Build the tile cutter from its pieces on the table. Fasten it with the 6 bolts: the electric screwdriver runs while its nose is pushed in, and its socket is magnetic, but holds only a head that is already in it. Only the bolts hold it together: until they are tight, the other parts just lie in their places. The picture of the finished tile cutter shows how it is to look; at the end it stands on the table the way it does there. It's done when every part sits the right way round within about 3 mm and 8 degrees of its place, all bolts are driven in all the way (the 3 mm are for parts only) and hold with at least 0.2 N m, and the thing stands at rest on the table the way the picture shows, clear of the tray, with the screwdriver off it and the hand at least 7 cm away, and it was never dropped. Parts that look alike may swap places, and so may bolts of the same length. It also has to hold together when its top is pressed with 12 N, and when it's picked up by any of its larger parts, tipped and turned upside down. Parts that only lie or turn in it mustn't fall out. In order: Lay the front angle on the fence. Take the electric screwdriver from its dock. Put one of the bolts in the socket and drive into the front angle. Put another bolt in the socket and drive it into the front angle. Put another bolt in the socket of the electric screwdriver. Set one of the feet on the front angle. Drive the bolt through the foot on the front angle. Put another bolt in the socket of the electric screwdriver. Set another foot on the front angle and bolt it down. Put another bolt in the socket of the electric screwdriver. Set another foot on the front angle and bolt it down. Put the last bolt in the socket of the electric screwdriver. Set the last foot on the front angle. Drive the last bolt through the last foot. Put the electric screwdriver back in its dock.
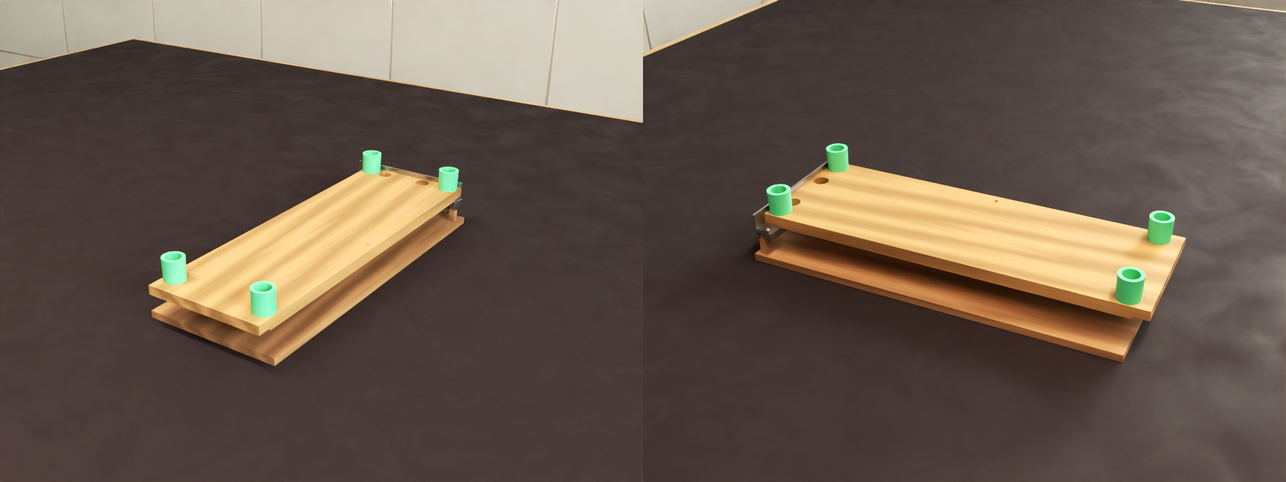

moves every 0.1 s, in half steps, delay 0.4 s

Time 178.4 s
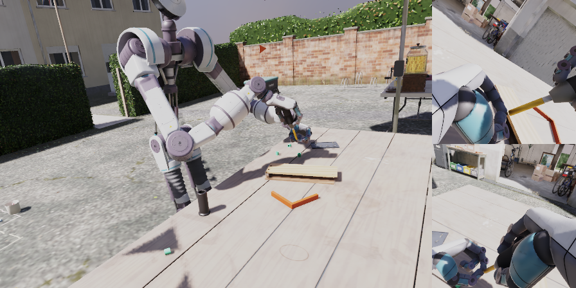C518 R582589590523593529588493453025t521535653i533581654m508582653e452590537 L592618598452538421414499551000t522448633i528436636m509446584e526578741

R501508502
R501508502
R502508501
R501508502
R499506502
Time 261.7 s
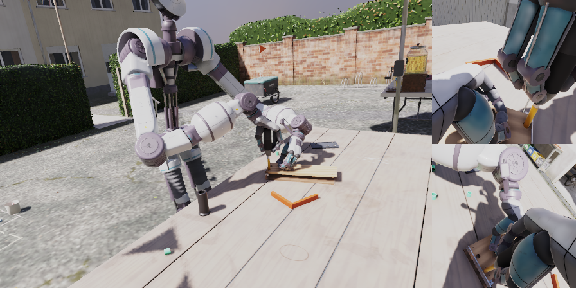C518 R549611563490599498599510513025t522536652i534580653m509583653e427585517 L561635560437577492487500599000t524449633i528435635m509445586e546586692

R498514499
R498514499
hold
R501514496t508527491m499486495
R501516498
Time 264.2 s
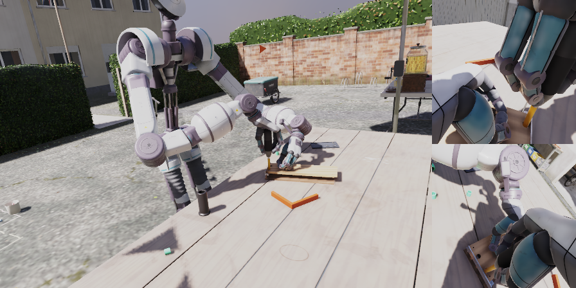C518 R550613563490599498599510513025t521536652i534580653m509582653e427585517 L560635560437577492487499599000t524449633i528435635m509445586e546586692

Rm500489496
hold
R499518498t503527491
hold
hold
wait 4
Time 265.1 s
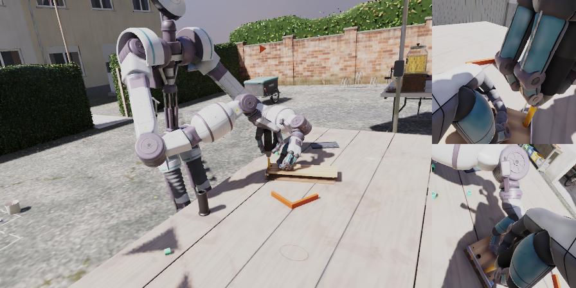C518 R550613563490599498599510513024t522536652i533580653m508582653e427585517 L560635560437577492487499599000t524449633i528435635m509445586e546586692

hold
hold
Re488532538
hold
R496516501
hold
hold
R498518499
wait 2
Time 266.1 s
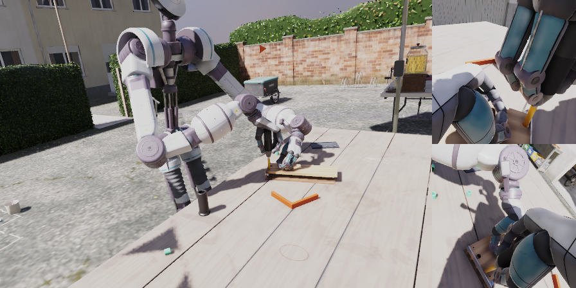C518 R550613563490600498599510512025t522536652i533580653m508582653e427589522 L560635560437577492487500599000t524449633i528435635m509445586e546586692

hold
hold
hold
hold
hold
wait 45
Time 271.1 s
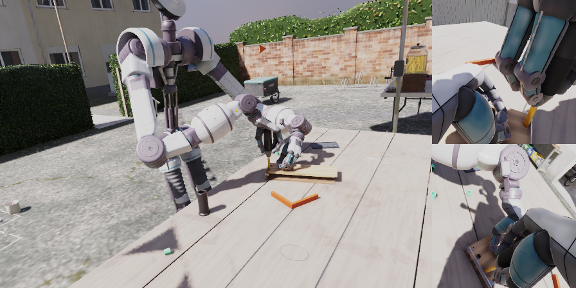C518 R550613563490600498599510512024t522536652i533580653m508582653e427589522 L560635560437577492487500599000t524449633i528435635m509445586e546586692

hold
hold
hold
hold
hold
hold
hold
Rt502527491
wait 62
R498516499
R496514499 L501504498
R496510499 L502506499
R496506499 L502508499
R498504499 L500508500
R498502499 L500508500
R498500499 L500510500
R498500499m500488496 L500512500
R498500499 L498514499
R498496499 L498514499
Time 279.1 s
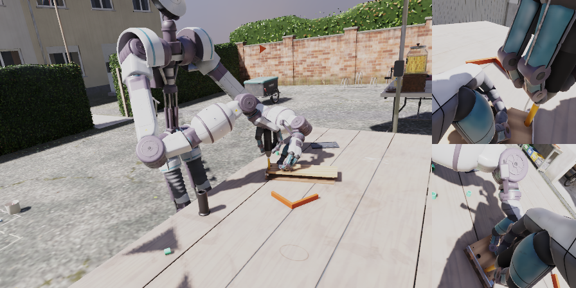C518 R549612563490600498599510512025t522536652i533580653m508582653e427589522 L561636560437577492487500599000t524449633i528435635m509445586e546586691

R500490500 L498514501
R502484501
R502478501
R500478500 L496512499500500500500
R500478500 L498500499
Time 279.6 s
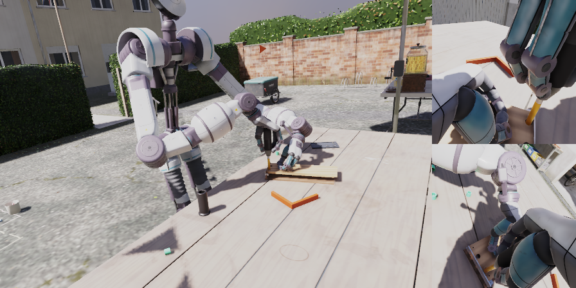C518 R549611563490599498599510512025t522536652i533581654m508583653e427588521 L561637560437577492487500599000t526450633i528435634m509445586e545587691

R502480499 L502484501
R502482499 L511464505500498500500
R501482502 L522448512501492498500
R501484504502502501500 L529456529501482496500t500499499i500501500
R503484505 L536474543502472492500t500499500i500500501m500500503
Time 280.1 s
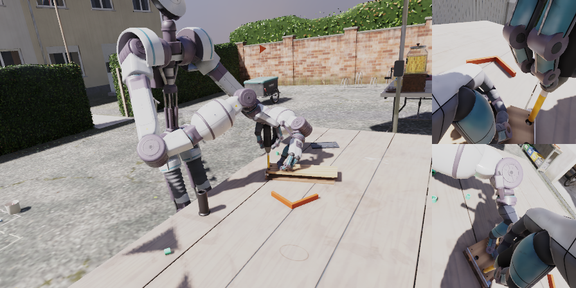C518 R549607563490599498599510512025t522536652i533581654m508583653e429587521 L561637560437577492487499599000t526449633i528435635m509445586e545587691

R507484506502504499500 L542486551503466490500t499504500i499496501m500501505
R512484509505508497500 L545488549503466490500t499503500
R516484511505510497500 L547488548502464492500t500504500i500496500m500500503e493478571
R515484512505508497500 L549488549504464493500t500501500m500499502
R515484512505508495500 L548490551505464491500t501503500i500497500
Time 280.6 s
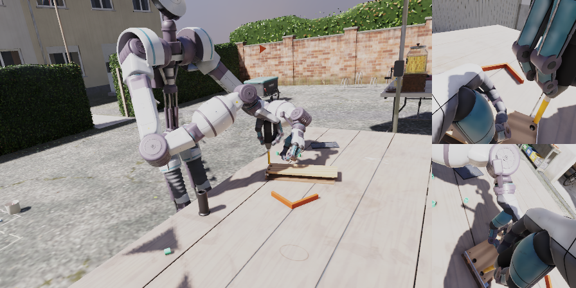C518 R550602564490599499599510512025t522536652i533581654m508583653e431586520 L568627565441580485475499597000t525449633i528435635m509445587e547583701

R515486512505510495500 L545494549505464491500t500501500i499498500
R517486513507510496500 L543496547506464491500t500504500i499497500
R519486514507510498500 L546498546508464492500t500504500i500497500
R519488514505512497500 L546500546508464492500i500497500
R519488514505512495500 L543504547508464492500
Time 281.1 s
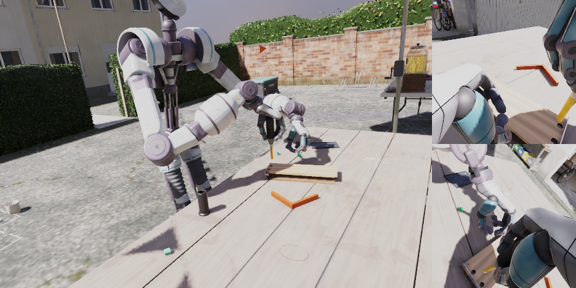C518 R554598566493600504600507505025t522536652i533581654m508583653e434588523 L582624577456585471444500583000t524453633i528430636m509446592e545578719

R517486513507510496500 L543504549508464492500
R517484513507510496500 L543500547510464494500
R519484514505510495500 L546500546510464494500
R519486514505512495500 L546502544510464494500
R518486511505512495500m500487495 L546504546512464495500
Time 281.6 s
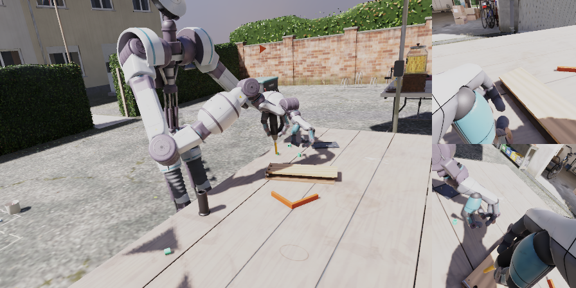C518 R559594570497599511600504494025t522536652i533581654m508583653e438590528 L595623589473589464420500560002t524458633i527426636m509445593e538577729

R517486513507510496500 L545502548512464495500
R517486513507510496500 L545502548512464495500
R517486515505510497500 L543504547513462497500
R517486515505512497500e515502514 L546502546513462497500
R519486515505512495500e513498506 L548502544513464499500
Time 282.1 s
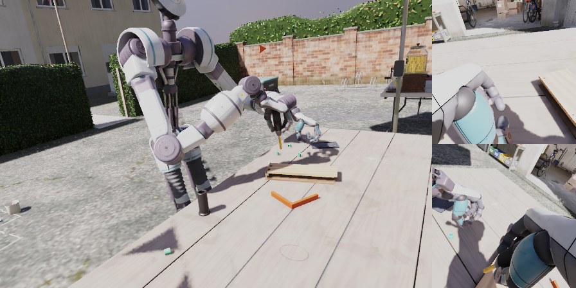C518 R564591574502599517599500484025t522536652i533581654m508583653e442592533 L608623601489593465405500530002t524458633i527425636m509445593e531582730

R517488515507510496500e511494497 L549504542513464499500
R517488513507510496500e514492495 L547506542515464500500
R518486509507510496500e514492494 L545504541514464502500
R516488511505510495500e514492494 L546508544512464501500
R515488512505510497500e512492493 L546512544512464501500
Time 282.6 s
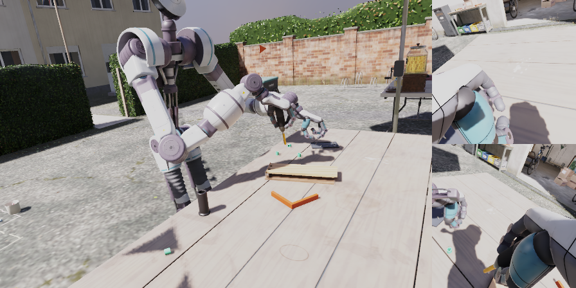C518 R570587578508597522597498474025t522536652i533581654m508583653e446593537 L622622614502596472400502497002t524458633i527425636m509445593e528587725

R513486512505510497500e512490493 L547512542514462504500
R514486510505508497500e513488491 L549514540514462504500
R512492509507508498500e510492492 L547522542511464505500
R512490508505508497500t502526491e509490490 L547524542511464505500
R509488506503506497500e510488486 L549522540511464505500
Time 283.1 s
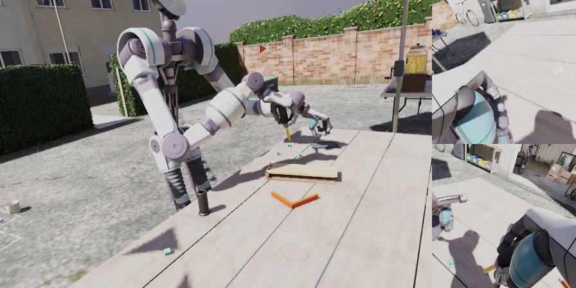C518 R574585581513595527594497465025t522536652i533581654m508583653e449591536 L635624627509598483406502465002t524458633i527425636m509445593e531590716

R507490506502504499500 L544532535511468505500
R505496505504504499500e506498500 L535548530511472505500
R507492506502504499500 L524546519508480502500
R507490504501504498500 L510540509
L499530502
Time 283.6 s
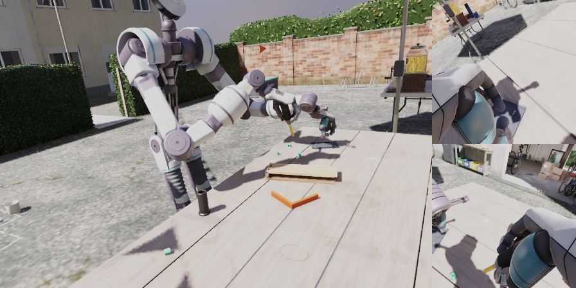C518 R578581584518594530591496458025t522536652i533581654m508582653e452588533 L649628638509599495423503436002t524458633i527425636m509445593e538589703

R499496502 L498514499500500500500
hold
hold
hold
R500498500
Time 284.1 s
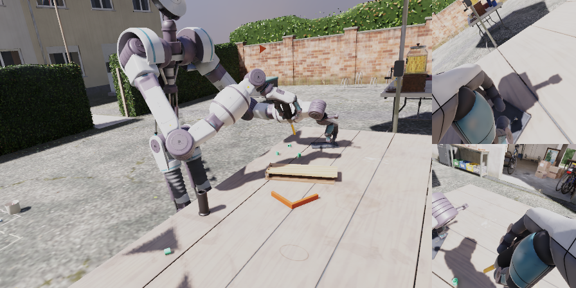C518 R580581585520593532589496455025t522536652i533581654m508582653e454588534 L654639644507600501433505426002t524458633i527425636m509445593e540590695

L498500499
hold
hold
hold
hold
hold
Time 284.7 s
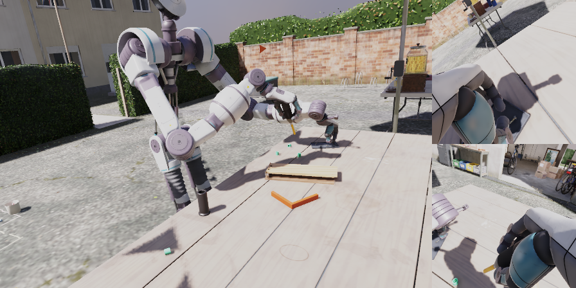C518 R580581585520593532589496455025t522536652i533581654m508582653e454588534 L654639643507600501434505425002t524458633i527425636m509445593e540590695

hold
hold
hold
hold
hold
hold
hold
hold
hold
hold
hold
hold
hold
hold
hold
hold
hold
hold
hold
hold
hold
hold
hold
hold
hold
hold
Rm500486494
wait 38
Rt501526492
hold
hold
hold
Rt502526491
hold
hold
hold
hold
hold
hold
hold
hold
hold
hold
hold
hold
hold
hold
hold
hold
hold
hold
hold
hold
hold
hold
hold
hold
hold
hold
hold
hold
L500500500
L502510501
L504524499
L502528499500498500500
L501524498
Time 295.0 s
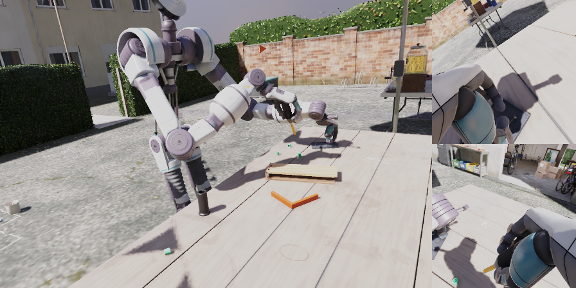C518 R580581585520593532589496455025t522536653i533580653m508582653e454588534 L654640643507600501434505425002t524458633i527425636m509445593e540590695

L500514500
hold
hold
hold
hold
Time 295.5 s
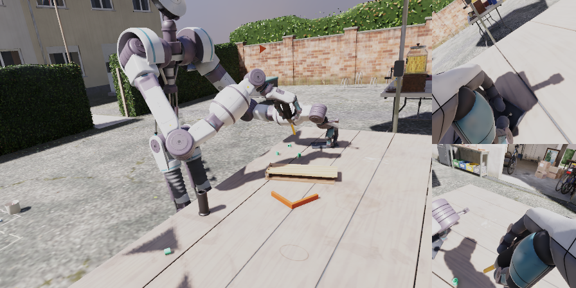C518 R580581585520593532589496455025t522536653i533580653m508582653e454588534 L655645643506600501434505425002t524458633i527425636m509445593e540590693

hold
L500502500
hold
L500502500
L500502500t500497500i500502500
Lt500498500i500501500
Lt500496499i500503499m500500498
